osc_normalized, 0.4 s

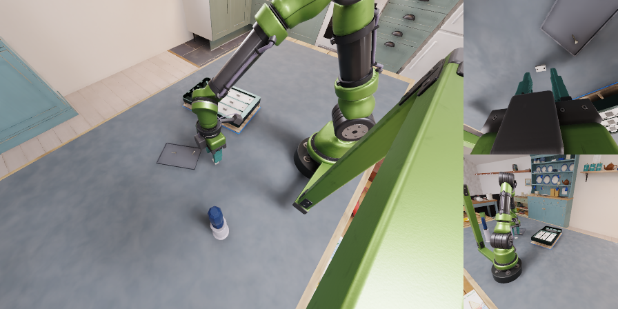R 283 254 54, 0 0 -100, 97 -24 0, 39. Camera 27 448 533, 36 -41 -84, -75 -67 0

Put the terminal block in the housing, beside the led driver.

[0.000, 0.005, -0.030, 0.054, -0.008, 0.000, 0.16]
